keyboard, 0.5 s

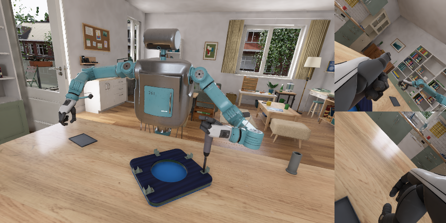R -512 375 828, 0 100 0, -23 0 -97, 9, tips 17 30 107, 18 64 108, 6 43 74. L 150 246 657, -67 -6 74, 74 5 67, 0, tips 56 -100 78, 22 -33 63, 5 -30 62. Base. Camera 497, 2 30 95, 100 -7 0

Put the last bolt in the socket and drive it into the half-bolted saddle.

L> f2 thumb 8 4 2
